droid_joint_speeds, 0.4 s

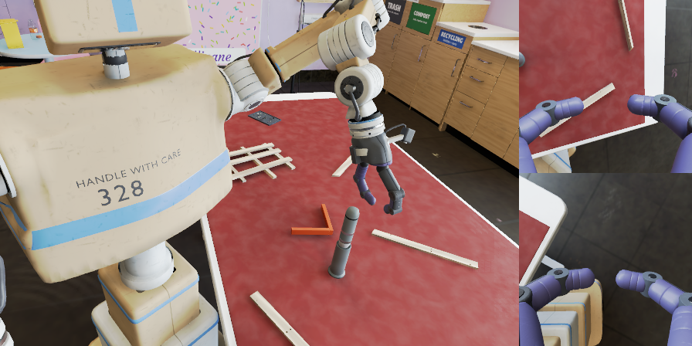R joints 144 44 -123 130 -68 8 -95, 400 -292 349, 42 -1 -91, -6 -100 -2, 18, tips 0 -18 130, 0 17 131. L joints 141 45 -117 129 -72 8 -38, 399 291 354, 42 0 -91, 79 -49 37, 38, tips 0 28 130, 0 -27 131. Torso joints 532. Base. Camera 568 -246 758, -55 62 -56, 72 70 6

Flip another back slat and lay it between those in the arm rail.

[-0.10, 0.05, 0.15, -0.01, -0.12, -0.01, -0.01, 0.86, 0.000, 0.000, 0.000, 0.000, 0.000, 0.000, -0.10, 0.03, 0.16, -0.01, -0.11, -0.01, -0.01, 0.70, 0.000, 0.000, 0.000, 0.000, 0.000, 0.000, -0.014, -0.001, 0.000, 0.000]
